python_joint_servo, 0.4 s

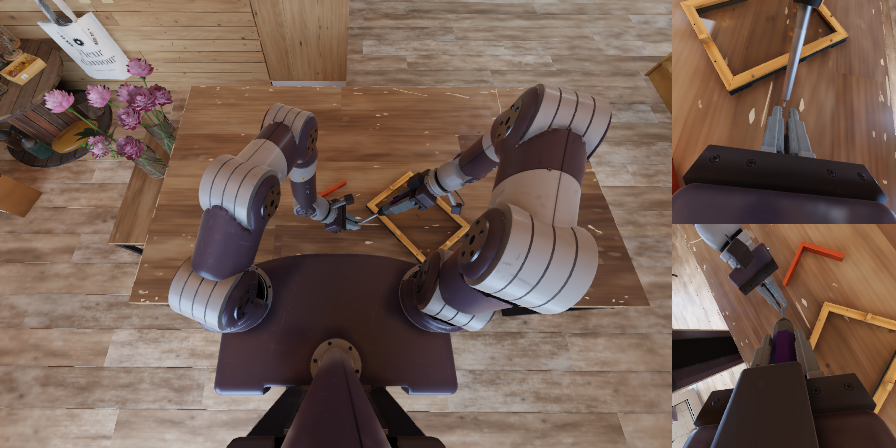R joints 22 3 69 88 46 45 -128, 337 -177 224, -1 55 -83, 91 -34 -23, 31. L joints -21 60 32 96 119 46 -12, 332 -66 77, 0 -68 -73, -100 0 -1, 9. Torso joints 814. Base. Head 0 68. Camera 0 -2 905, 37 0 -93, 0 -100 0
right.servo_j([0.382, 0.058, 1.198, 1.528, 0.810, 0.787, -2.238])
right.gripper.move(0.031)
left.servo_j([-0.364, 1.053, 0.562, 1.677, 2.077, 0.809, -0.206])
left.gripper.move(0.009)
torso.move(0.814)
base.move(0.000, 0.000, 0.000)
head.move(-0.001, 1.185)

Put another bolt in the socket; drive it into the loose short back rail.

right.servo_j([0.211, 0.128, 1.035, 1.526, 0.690, 0.603, -1.716])
right.gripper.move(0.000)
left.servo_j([-0.431, 1.091, 0.530, 1.618, 2.090, 0.806, -0.132])
left.gripper.move(0.010)
base.move(0.000, 0.000, 0.001)
